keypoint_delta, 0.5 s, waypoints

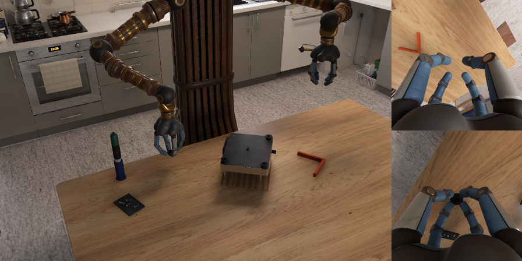R -154 993 1487, 0 100 0, 40 0 -91, 28, tips 0 -23 179, 23 -1 179, 0 25 179, -25 0 179. L 574 773 1724, 0 100 0, -43 0 90, 44, tips 0 32 179, 32 0 179, 0 -32 179, -32 0 179. Base. Camera 1832, -2 51 86, 100 4 0

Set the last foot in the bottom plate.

R679408528511499489490499513t500508496i488500494m501488495r510500495 L501500500497501504501501496t500499500i501500500m500499500r500500500 B500500500
